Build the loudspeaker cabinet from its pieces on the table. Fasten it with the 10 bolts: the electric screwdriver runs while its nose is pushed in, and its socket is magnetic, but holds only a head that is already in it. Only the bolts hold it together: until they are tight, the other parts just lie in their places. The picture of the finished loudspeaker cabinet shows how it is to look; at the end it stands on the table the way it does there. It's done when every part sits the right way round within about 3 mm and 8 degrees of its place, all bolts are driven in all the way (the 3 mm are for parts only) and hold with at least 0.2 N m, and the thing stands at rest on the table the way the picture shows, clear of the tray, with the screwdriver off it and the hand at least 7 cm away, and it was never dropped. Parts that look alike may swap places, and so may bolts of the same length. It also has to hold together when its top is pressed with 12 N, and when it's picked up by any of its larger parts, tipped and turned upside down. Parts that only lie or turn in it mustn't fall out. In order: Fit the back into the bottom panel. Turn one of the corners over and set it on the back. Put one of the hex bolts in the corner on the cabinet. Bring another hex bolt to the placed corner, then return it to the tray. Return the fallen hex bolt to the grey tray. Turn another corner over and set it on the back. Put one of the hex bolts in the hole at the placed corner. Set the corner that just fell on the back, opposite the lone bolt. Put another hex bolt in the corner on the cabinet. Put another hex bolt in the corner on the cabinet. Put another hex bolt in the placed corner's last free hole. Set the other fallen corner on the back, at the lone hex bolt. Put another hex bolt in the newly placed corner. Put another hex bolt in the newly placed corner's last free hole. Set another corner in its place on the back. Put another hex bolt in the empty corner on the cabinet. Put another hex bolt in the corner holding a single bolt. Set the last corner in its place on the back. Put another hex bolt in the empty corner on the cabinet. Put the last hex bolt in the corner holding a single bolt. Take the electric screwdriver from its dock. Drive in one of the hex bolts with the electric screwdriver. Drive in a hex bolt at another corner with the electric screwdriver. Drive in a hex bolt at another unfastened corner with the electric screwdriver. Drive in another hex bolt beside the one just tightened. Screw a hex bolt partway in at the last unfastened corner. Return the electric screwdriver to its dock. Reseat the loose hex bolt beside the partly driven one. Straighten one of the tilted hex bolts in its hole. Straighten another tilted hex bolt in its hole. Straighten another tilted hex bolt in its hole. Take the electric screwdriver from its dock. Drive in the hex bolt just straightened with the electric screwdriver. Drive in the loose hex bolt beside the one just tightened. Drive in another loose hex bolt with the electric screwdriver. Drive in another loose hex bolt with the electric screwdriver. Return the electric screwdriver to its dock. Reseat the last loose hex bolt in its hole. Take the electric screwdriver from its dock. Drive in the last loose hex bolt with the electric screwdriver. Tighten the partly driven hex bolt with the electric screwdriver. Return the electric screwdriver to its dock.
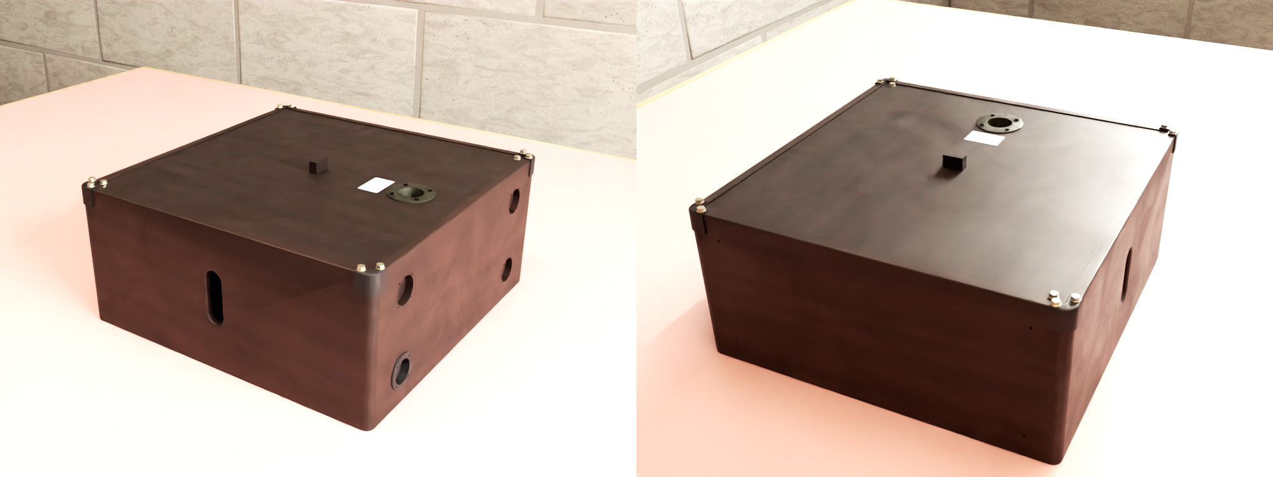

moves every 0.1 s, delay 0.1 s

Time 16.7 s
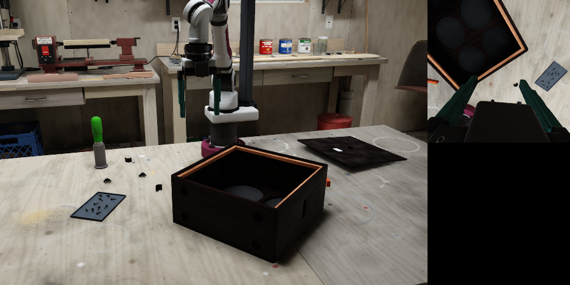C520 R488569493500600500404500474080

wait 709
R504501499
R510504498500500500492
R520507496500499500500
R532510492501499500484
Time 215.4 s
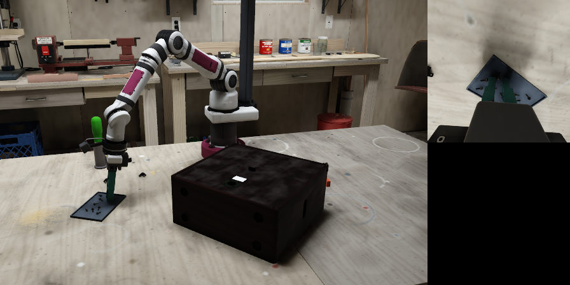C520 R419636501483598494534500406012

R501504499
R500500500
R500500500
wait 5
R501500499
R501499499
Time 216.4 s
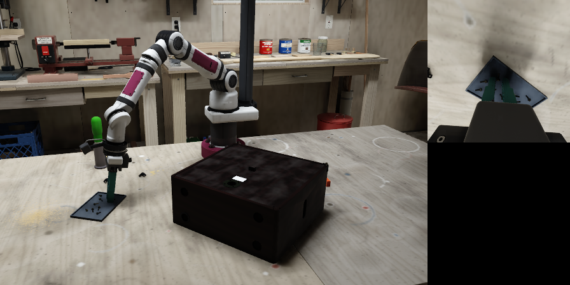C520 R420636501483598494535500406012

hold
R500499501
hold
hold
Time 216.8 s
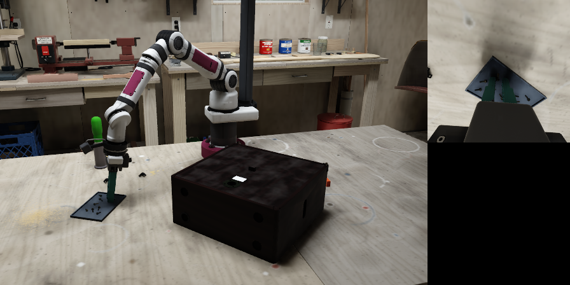C520 R420636501483598494535500406012

R500501500
R500502500
R500502500
hold
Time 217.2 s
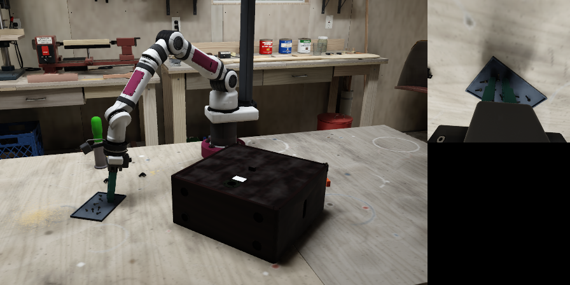C520 R420636501483598494535500406012

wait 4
R500500499
R500499499
hold
R500499500
hold
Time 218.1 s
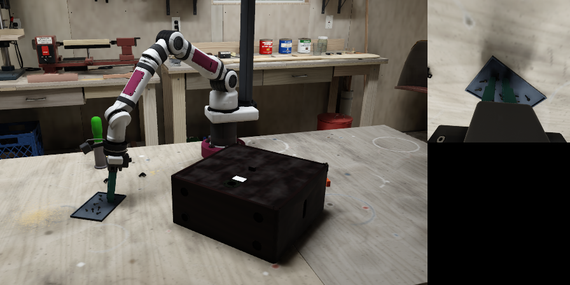C520 R420636501483598494535500406012

R499500500
R500501500
hold
R500501499
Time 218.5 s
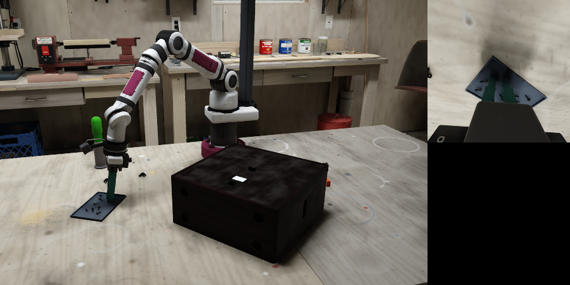C520 R420636501483598494534500406012

hold
hold
hold
hold
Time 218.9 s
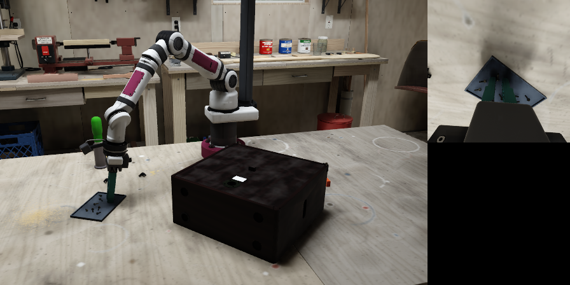C520 R420636501483598494535500406012

R500500500
R500498500
R500497500
hold
R500500500
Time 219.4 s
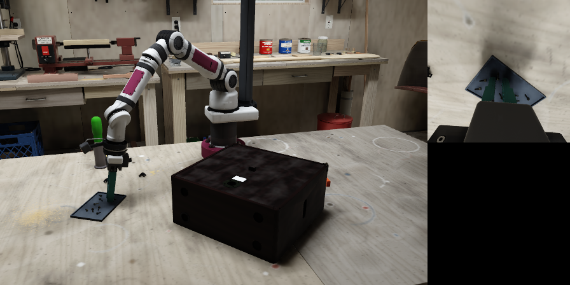C520 R420636501483598494535500406012

R500501500
R500502500
R500502500
R500502500
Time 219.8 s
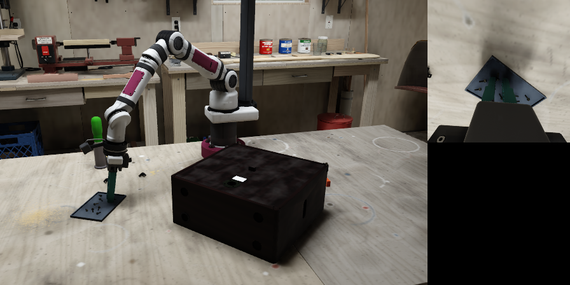C520 R420636501483598494535500406012

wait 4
R500501500500500500488
hold
hold
hold
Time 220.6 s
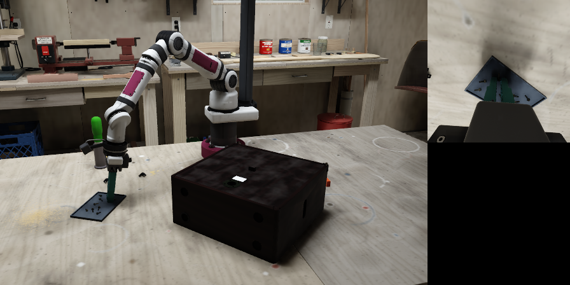C520 R420636501483598494535500406006

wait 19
R500500501
R500497500
R500493500
R500488500
R501483499
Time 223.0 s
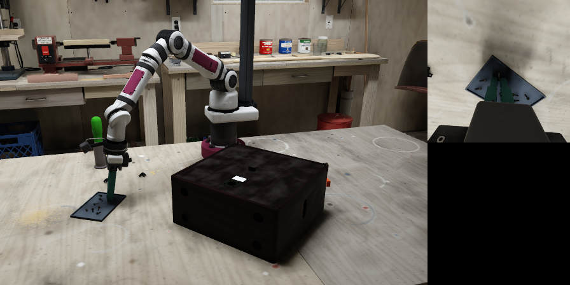C520 R420635501483598494535500406006

R504478498500499500500
R507472494500498502500
R512467490499498503500
R517465486499496505500
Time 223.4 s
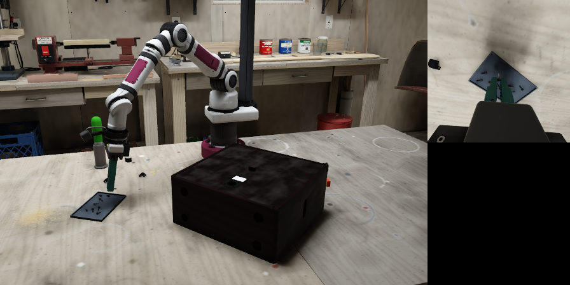C520 R421625500482598493536500407006

R522464482499494507500
R527465478498494508500
R532468476497493508500
R536471476497492508500
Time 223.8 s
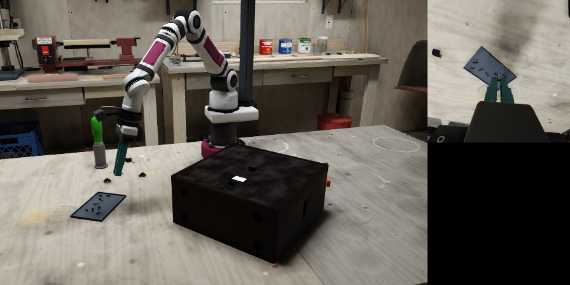C520 R431610492472596489543502410006

R540474477496492509500
R543477479495492509500
R545479480494491509500
R546482481494491509500
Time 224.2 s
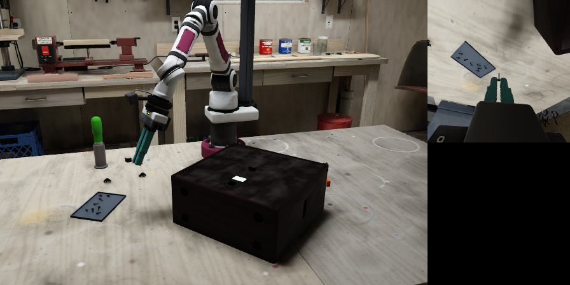C520 R448598482461590480553504415006

R547486482493491509500
R547489483493490509500
R548491484492490509500
R549493487491490508500
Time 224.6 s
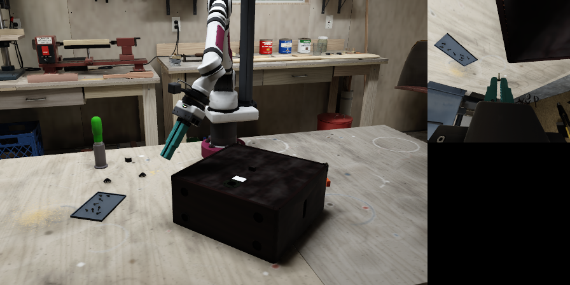C520 R468591475452581465564504423006

R550496491491490508500
R551499494491490507500
R552500495491489507500
R553501497490489507500
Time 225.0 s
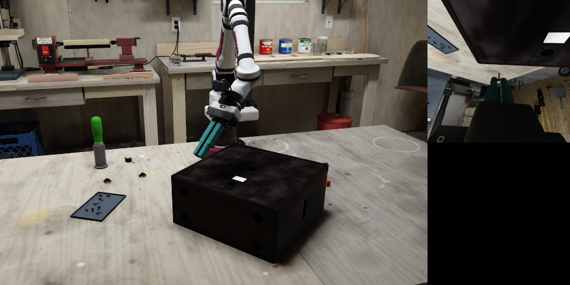C520 R490589470449568448574503432006

R553502499489489506500
R553503501489489505500
R553505504489489505500
R552506506489489504500
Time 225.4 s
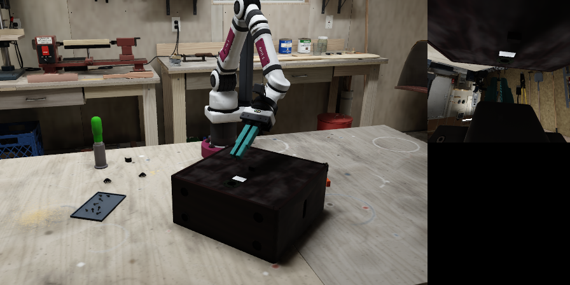C520 R513589470453553430583501445006

R551507508488489504500
R551507511488489504500
R550507514488489503500
R549506517488489502500
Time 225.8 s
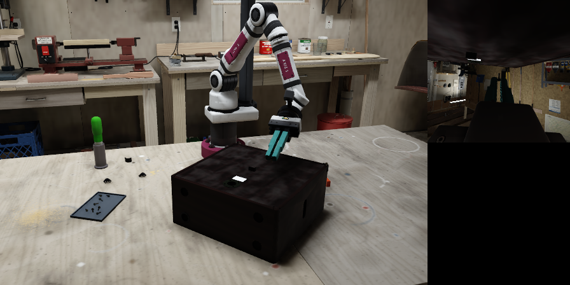C520 R535591474462537415591498459006

R548506520487488502500
R547506521487488502500
R545506521487489501500
R540506520489490500500
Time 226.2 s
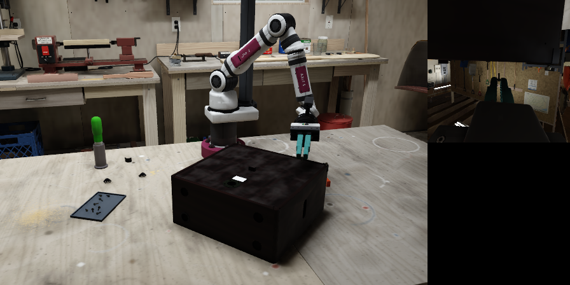C520 R557593482477518404597494476006

R532506518491491500500
R522505513493493500500
R511504507
R504503502499499500500
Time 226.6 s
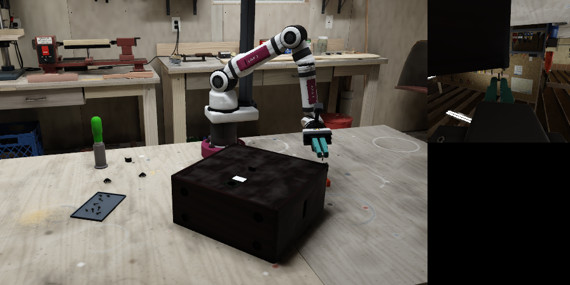C520 R571596490490504401599492489006

R502502501
hold
hold
R499500499
